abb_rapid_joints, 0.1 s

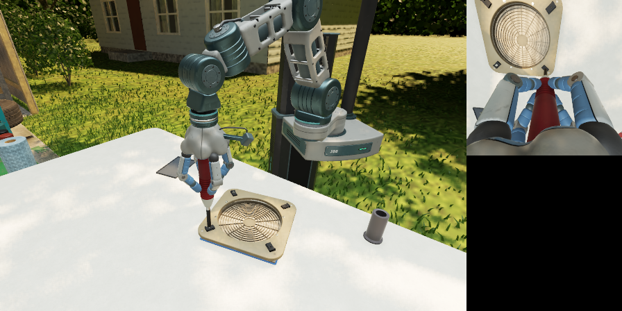R joints 46 15 24 97 2 59 11, 366 -472 177, -2 0 -100, 29 -96 0, 27, tips 0 -21 156, 23 0 156, 0 25 156, -22 0 157. Torso joints 580. Base. Camera 879 -498 523, -87 15 -47, 17 98 0
MoveAbsJ [45.8,14.6,24.0,97.2,2.3,59.1,10.8], vmax, fine, tool0;
g_MoveTo 26.8;
Set_thumb [0.0,-20.6,156.3];
Set_index [23.1,0.0,156.3];
Set_middle [0.0,25.2,155.9];
Set_ring [-22.5,0.0,157.0];
Set_torso [579.7];
Set_base [0.0,0.0,0.0];

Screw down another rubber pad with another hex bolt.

MoveAbsJ [46.1,14.7,24.0,97.1,2.1,59.4,10.6], vmax, fine, tool0;
g_MoveTo 12.1;
Set_thumb [0.0,0.5,145.1];
Set_index [-13.8,-2.0,131.3];
Set_middle [2.0,-11.7,132.0];
Set_ring [18.5,-2.0,127.0];
Set_base [0.0,-0.1,0.0];
